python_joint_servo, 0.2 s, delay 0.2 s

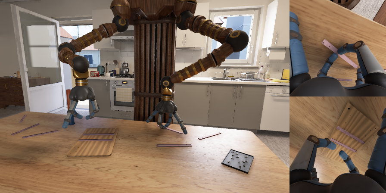R joints 54 62 -105 98 60 -81 -40, 631 -248 118, 0 0 -100, 0 100 0, 20, tips 0 -20 163, 146 0 157, 0 20 162, -145 0 158. L joints 44 70 -140 117 43 -61 69, 394 159 14, 0 0 -100, -90 44 0, 7, tips 0 13 163, 139 0 164, 0 -14 163, -134 0 167. Torso joints 491. Base. Camera 1362 241 408, -96 -21 -20, -22 98 1
right.servo_j([0.948, 1.085, -1.835, 1.714, 1.045, -1.406, -0.696])
right.gripper.move(0.020)
right.move_thumb(0.000, -0.020, 0.163)
right.move_index(0.146, 0.000, 0.157)
right.move_middle(0.000, 0.020, 0.162)
right.move_ring(-0.145, 0.000, 0.158)
left.servo_j([0.774, 1.218, -2.447, 2.043, 0.753, -1.060, 1.207])
left.gripper.move(0.007)
left.move_thumb(0.000, 0.013, 0.163)
left.move_index(0.139, 0.000, 0.164)
left.move_middle(0.000, -0.014, 0.163)
left.move_ring(-0.134, 0.000, 0.167)
torso.move(0.491)
base.move(0.000, 0.000, 0.000)

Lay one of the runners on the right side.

right.servo_j([0.952, 1.083, -1.835, 1.716, 1.043, -1.402, -0.697])
right.gripper.move(0.021)
right.move_index(0.147, 0.000, 0.158)
right.move_middle(0.000, 0.020, 0.163)
right.move_ring(-0.146, 0.000, 0.158)
left.servo_j([0.861, 1.265, -2.392, 2.103, 0.840, -0.980, 1.202])
left.gripper.move(0.000)
left.move_thumb(0.000, 0.011, 0.161)
left.move_index(0.133, 0.000, 0.168)
left.move_middle(0.000, -0.012, 0.161)
left.move_ring(-0.132, 0.000, 0.168)
